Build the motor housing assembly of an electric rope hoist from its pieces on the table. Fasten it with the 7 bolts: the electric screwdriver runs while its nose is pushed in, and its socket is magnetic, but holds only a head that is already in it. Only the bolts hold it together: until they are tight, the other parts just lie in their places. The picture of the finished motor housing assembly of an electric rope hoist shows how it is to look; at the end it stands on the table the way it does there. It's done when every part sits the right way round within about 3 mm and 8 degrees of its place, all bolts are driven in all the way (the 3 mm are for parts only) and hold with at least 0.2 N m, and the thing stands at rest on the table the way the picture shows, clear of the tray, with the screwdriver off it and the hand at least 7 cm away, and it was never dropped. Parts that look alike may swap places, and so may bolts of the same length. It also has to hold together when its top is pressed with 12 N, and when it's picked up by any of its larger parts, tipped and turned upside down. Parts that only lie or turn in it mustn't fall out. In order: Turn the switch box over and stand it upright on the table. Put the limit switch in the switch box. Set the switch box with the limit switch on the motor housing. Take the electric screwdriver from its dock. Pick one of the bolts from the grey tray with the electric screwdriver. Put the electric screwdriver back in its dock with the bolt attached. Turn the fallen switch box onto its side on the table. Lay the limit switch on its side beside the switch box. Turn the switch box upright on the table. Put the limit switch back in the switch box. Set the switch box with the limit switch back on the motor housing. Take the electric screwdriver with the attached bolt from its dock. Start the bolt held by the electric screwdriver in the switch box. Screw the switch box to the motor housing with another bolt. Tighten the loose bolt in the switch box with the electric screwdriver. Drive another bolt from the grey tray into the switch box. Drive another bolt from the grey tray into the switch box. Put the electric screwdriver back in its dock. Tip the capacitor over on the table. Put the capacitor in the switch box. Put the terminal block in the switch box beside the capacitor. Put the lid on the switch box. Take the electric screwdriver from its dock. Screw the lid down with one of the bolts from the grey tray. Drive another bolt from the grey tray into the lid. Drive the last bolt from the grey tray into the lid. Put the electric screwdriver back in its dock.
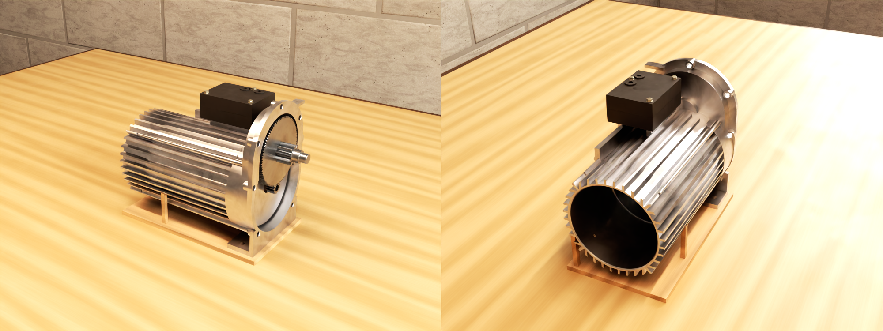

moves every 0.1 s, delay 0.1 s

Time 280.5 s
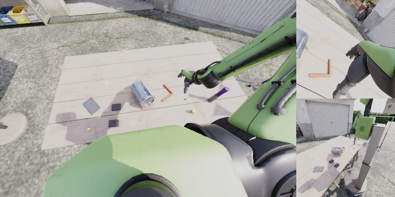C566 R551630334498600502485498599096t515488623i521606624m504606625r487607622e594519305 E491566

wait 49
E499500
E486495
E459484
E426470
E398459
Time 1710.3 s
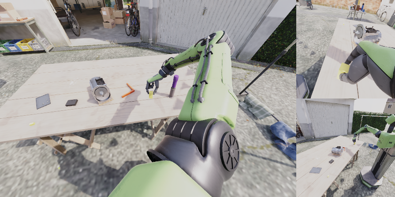C550 R504626368487589457401491511011t515529624i515566625m506545564r490543557e559540342 E452550

R500478499e500478500
R500473498e500474500
R500471499e500471500
R500470499e501469500
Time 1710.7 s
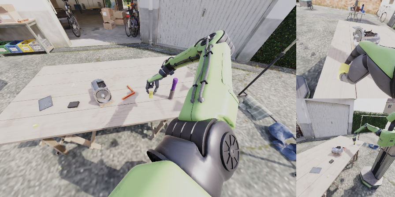C550 R504625368487589456401491511011t515529624i515566625m506545564r490543557e559540342 E452550

R500473499e501469500
R501477498e501472500
R501484498e502478500
R501492498
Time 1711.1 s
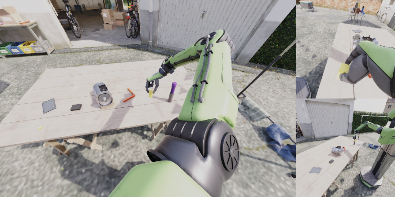C550 R504624369487589456401491510011t515529624i515566625m506545564r490543557e559540342 E452550

hold
hold
hold
Ri501493499
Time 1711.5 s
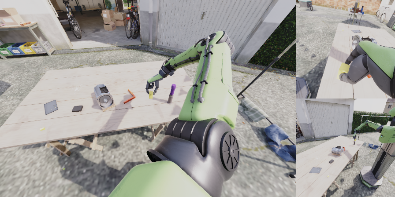C550 R504626368487589457401491511011t515529624i515566625m506545564r490543557e559540342 E452550

hold
hold
R501501499501499502500t501507498
R504505498503498505500
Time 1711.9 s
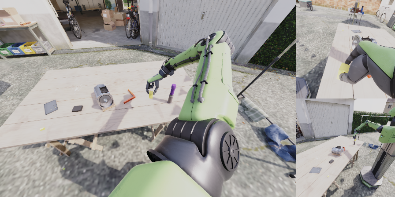C550 R504626368487589457401491511011t515529624i515566625m506545564r490543557e559540342 E452550

R507509497505498508500
R510511496508497511500
R510512495510496513500
R508512494511496513500
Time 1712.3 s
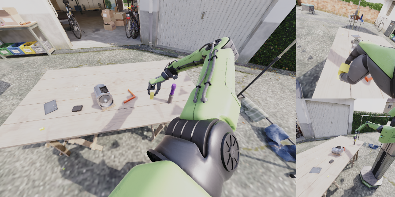C550 R507629367478590464402479506011t515529624i515566625m506545564r490543557e566546339 E452550

R506512493512497513500
R503513492512498513500
R501513491512498512500
R500513492512498512500
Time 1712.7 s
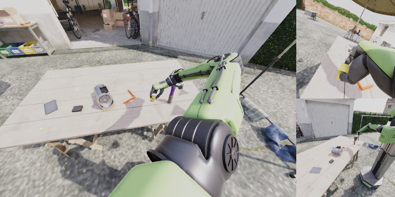C550 R509636365461589478409459496011t515529624i515566625m506545564r490543557e575556333 E452550

R498512492512499512500
R497512492512499512500
R496512491513500511500
R495513492514501510500
